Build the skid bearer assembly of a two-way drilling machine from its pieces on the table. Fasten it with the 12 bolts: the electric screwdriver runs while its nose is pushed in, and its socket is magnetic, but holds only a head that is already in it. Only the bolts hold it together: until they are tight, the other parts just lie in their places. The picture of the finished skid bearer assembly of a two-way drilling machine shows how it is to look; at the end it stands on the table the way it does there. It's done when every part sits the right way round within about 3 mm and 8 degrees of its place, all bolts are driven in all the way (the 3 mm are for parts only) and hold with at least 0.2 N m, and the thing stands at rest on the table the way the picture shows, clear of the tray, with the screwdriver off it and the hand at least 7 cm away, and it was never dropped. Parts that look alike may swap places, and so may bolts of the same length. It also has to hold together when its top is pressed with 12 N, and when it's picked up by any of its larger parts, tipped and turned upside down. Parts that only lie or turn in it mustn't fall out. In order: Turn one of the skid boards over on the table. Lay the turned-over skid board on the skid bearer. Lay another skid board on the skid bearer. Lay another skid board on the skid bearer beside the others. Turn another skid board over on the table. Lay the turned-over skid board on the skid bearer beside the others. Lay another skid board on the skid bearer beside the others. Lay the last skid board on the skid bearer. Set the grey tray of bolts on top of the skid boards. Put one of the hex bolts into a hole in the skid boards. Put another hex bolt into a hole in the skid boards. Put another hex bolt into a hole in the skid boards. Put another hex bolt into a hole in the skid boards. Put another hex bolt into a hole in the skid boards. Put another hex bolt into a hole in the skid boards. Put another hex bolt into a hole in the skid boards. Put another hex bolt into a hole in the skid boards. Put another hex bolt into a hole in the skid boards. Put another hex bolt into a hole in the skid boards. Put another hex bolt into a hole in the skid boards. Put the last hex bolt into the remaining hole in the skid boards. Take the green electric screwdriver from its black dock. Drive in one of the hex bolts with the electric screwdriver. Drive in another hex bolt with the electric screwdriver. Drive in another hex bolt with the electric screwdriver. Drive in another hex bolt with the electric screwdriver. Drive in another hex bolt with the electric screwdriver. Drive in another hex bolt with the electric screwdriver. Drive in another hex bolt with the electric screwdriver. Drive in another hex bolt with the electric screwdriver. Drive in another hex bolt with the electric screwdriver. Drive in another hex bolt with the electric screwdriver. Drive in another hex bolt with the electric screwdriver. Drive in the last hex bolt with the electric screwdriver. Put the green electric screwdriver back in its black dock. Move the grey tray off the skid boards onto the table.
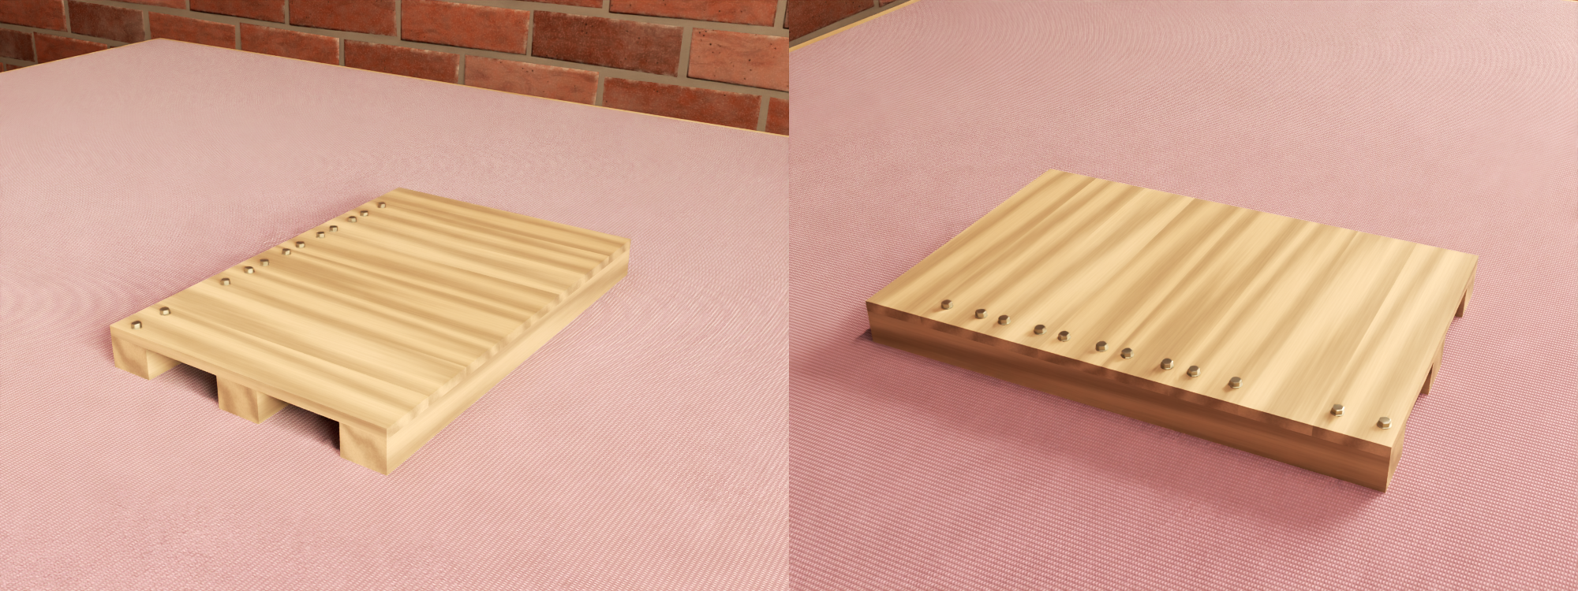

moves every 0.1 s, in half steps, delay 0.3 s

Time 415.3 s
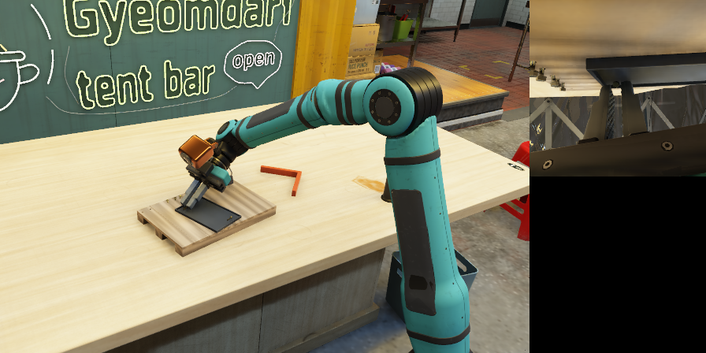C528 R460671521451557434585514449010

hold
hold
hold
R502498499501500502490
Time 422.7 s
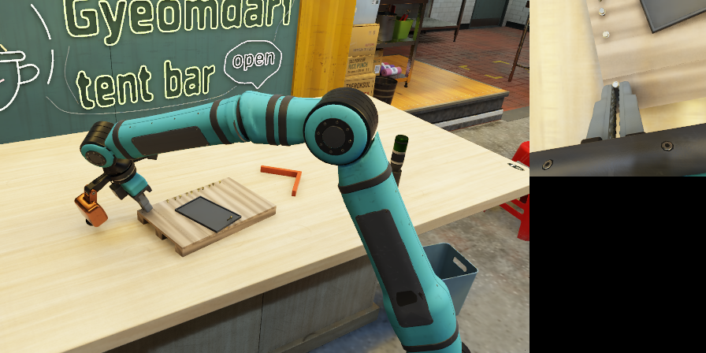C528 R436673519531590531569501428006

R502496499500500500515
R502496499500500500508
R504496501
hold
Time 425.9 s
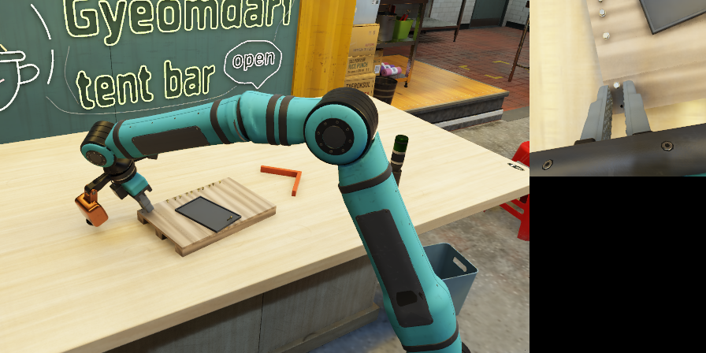C528 R436673519532590531569500428014

hold
hold
hold
hold
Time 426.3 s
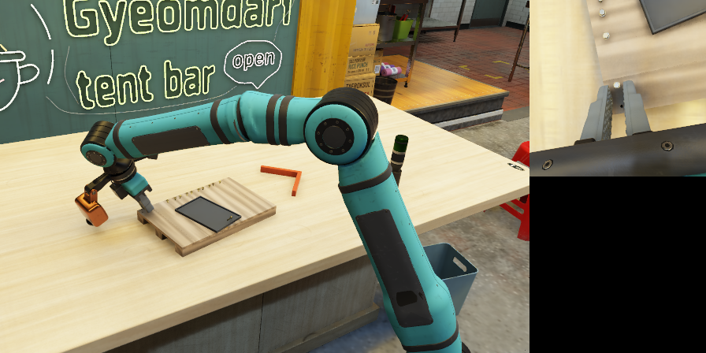C528 R436673519532590531569500428014

hold
hold
hold
hold
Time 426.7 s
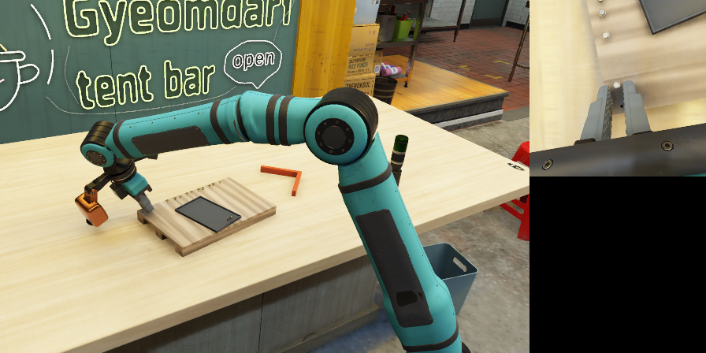C528 R436673519532590531569500428014

hold
hold
hold
hold
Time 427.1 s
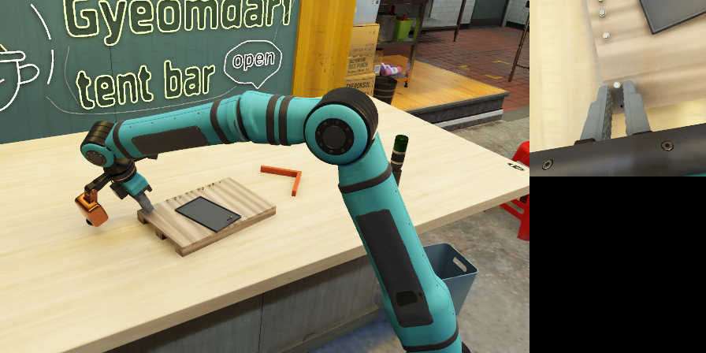C528 R436673519532590531569500428014

hold
hold
hold
hold
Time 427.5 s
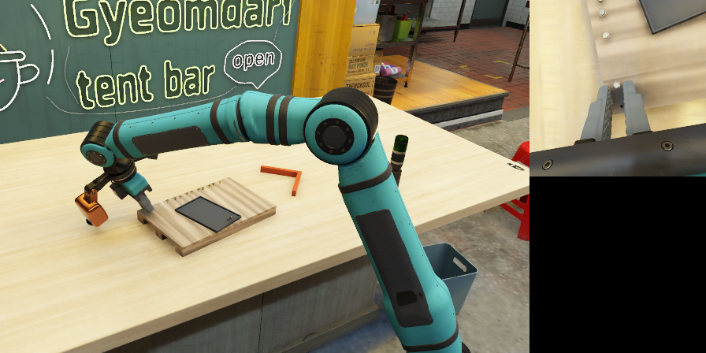C528 R436673519532590531569500428014

hold
hold
hold
hold
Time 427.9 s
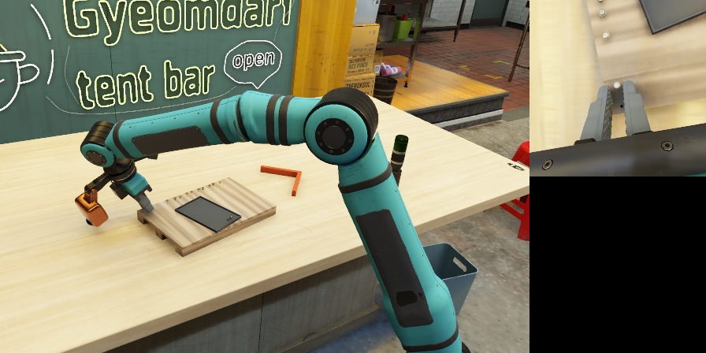C528 R436673519532590531569500428014

R501494498
R501488498
R502480499
R506470500498500501500
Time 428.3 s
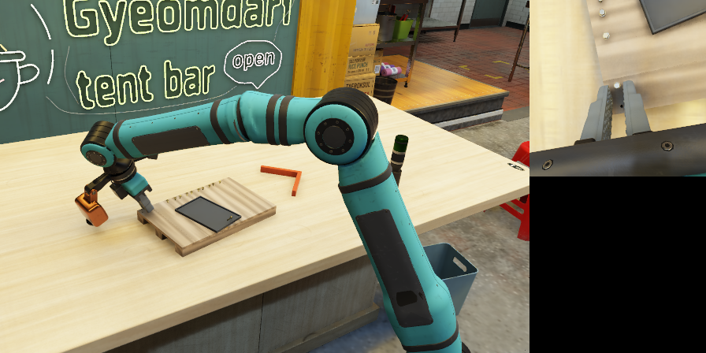C528 R436673519532590531569500428014

R513460500494500507500
R526454497488500513496
R545452495478498525500
R565454490466496536500
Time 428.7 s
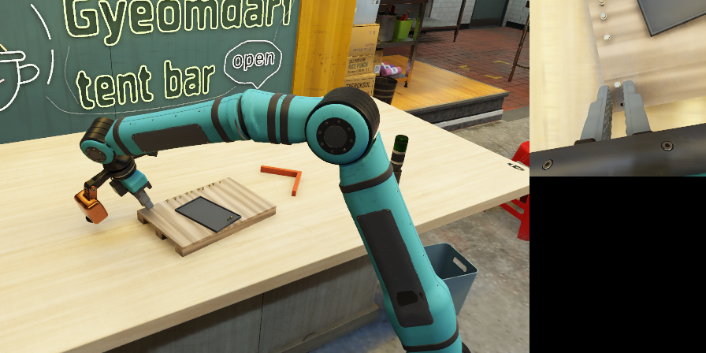C528 R436668519530591529569500428014

R585460488455496547500
R596464485446496555500
R605472485441496558500
R608478486441496560500
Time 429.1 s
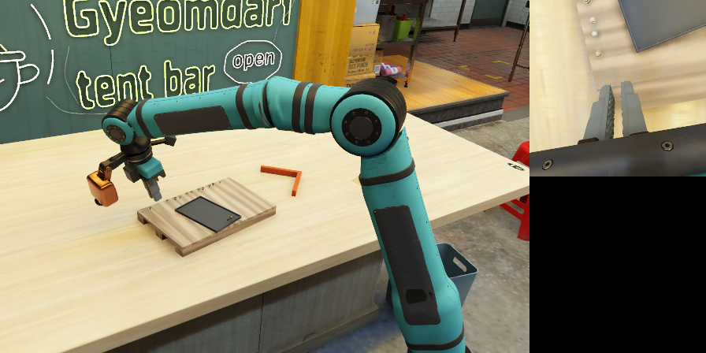C528 R445662517514598515571500429010

R612486487439494559500
R616494488439496559500
R614502488437496557500
R610510489439496553500
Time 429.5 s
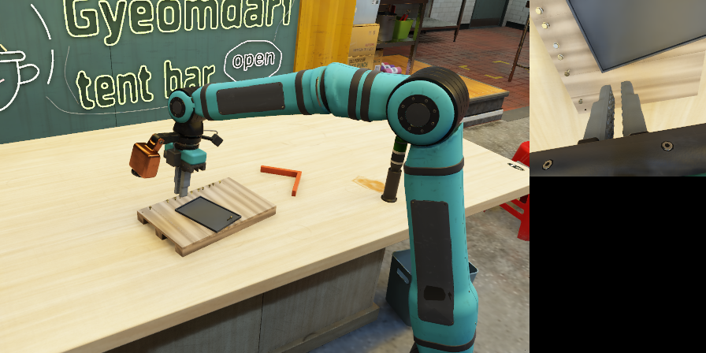C528 R462659515482597482572500431010

R600516488438498542500
R586520490441498531500
R565524490449500516500
R543524490461500505500
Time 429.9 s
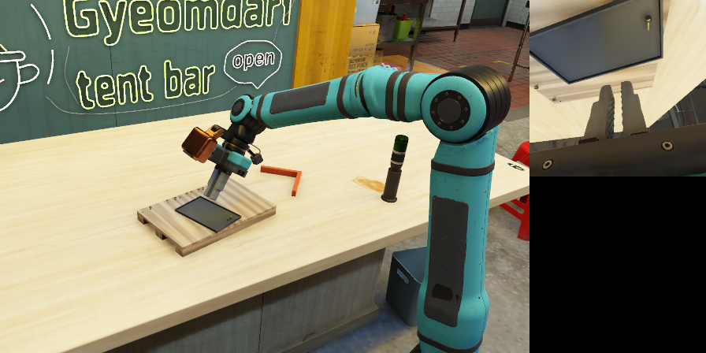C528 R480660513456575450574499433010

R523520492
R510514495488498497500
hold
hold
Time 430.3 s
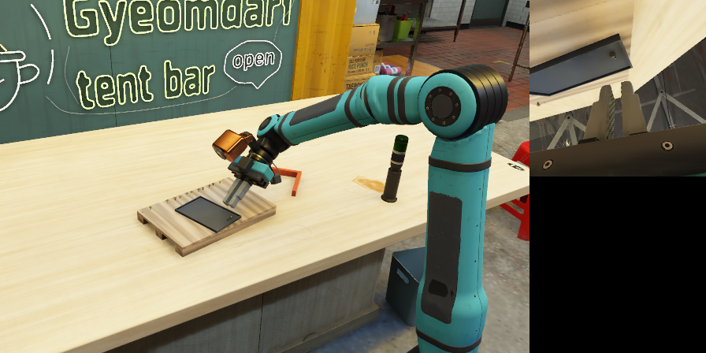C528 R489664512451558434574488434010

hold
hold
hold
hold
hold
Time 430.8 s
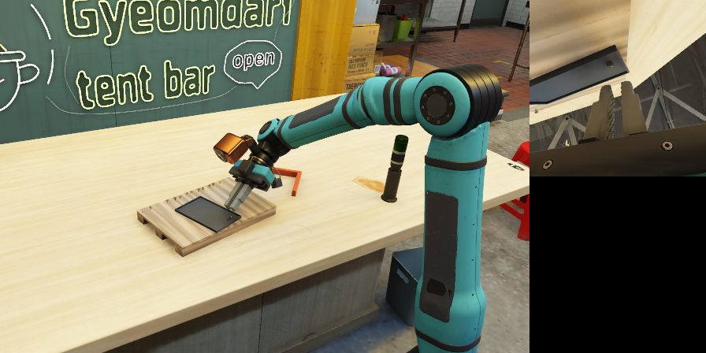C528 R489665512453557433575486435010

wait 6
R502500499
R502504499
R502510499
R501516498
R499520498
R499522498
R499518498
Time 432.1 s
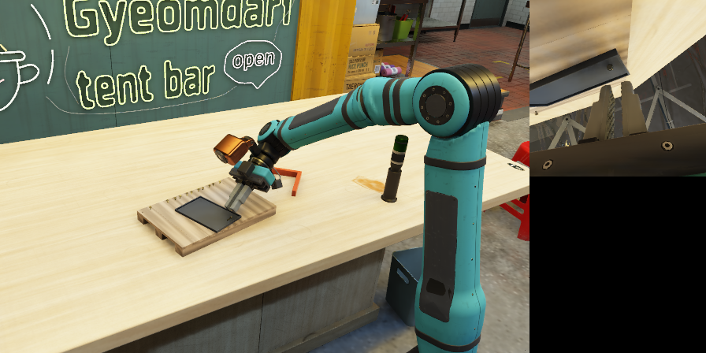C528 R489667512453557433575486435010

R501514496
R501508496
R503506497
hold
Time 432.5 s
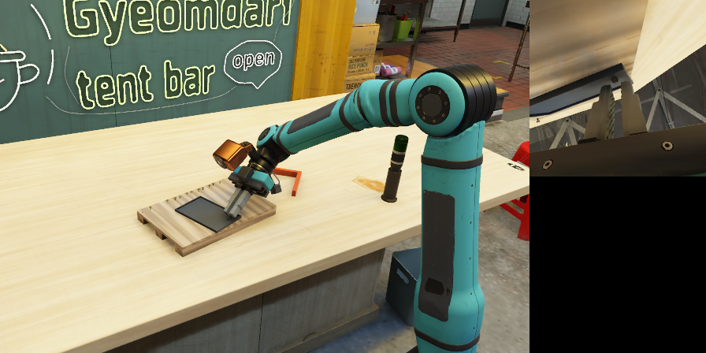C528 R489670512453557433575486435010

hold
hold
hold
hold
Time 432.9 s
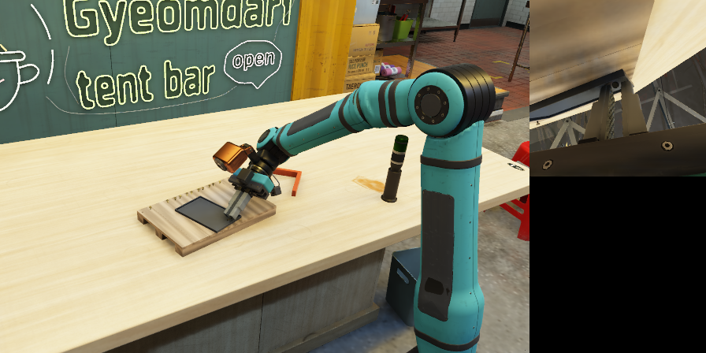C528 R489671512452557433575486435010

hold
hold
hold
R502500499500500500490
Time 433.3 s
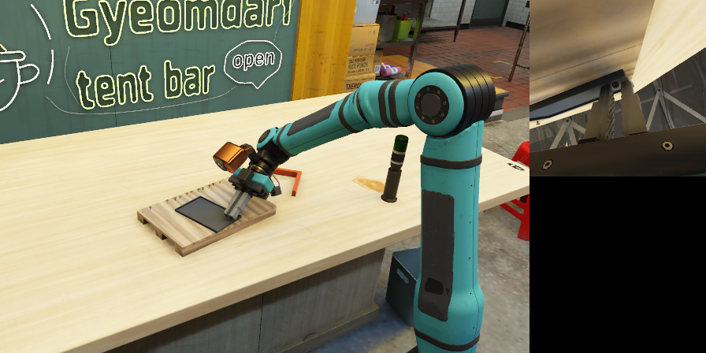C528 R489671512452557433575486435010

hold
hold
hold
hold
